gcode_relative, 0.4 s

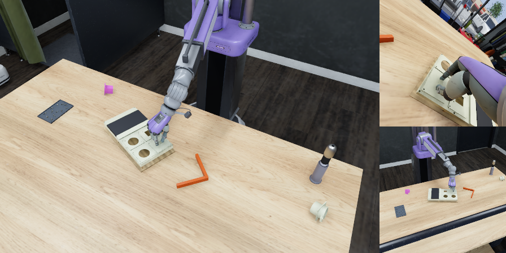R 723 104 63, 0 0 -100, 93 -37 0, 0, tips 15 36 122, 16 65 123, 7 32 70, -8 29 64, -17 31 56. Base. Camera 1425 619 1021, -62 -33 -71, -48 88 1

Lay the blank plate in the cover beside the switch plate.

G91 G1 X0.1 Y-0.7 Z-1.7
M100 (thumb) 0.0 -2.2 0.5
